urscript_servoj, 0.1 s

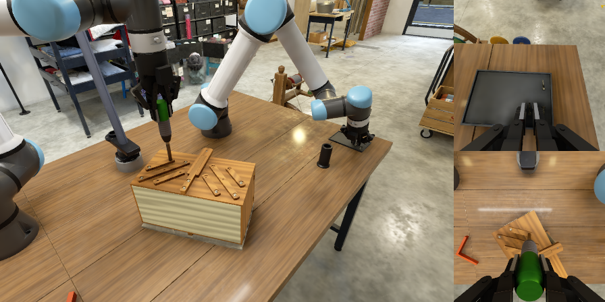R joints 44 -2 94 92 90 44, 309 5 336, 1 0 -100, 0 100 0, 31. L joints -31 31 111 159 116 -123, 602 709 32, -1 49 -87, 100 2 0, 10. Camera 854 -306 619, -58 58 -57, 72 70 -3
servoj([0.7654, -0.0416, 1.6432, 1.6032, 1.5740, 0.7665]) # right
rq_move(162) # right
servoj([-0.5415, 0.5490, 1.9443, 2.7699, 2.0201, -2.1532]) # left
rq_move(225) # left

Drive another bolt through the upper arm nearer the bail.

servoj([0.7657, -0.0408, 1.6520, 1.6116, 1.5749, 0.7669]) # right
rq_move(192) # right
servoj([-0.5415, 0.5534, 1.9438, 2.7743, 2.0200, -2.1533]) # left
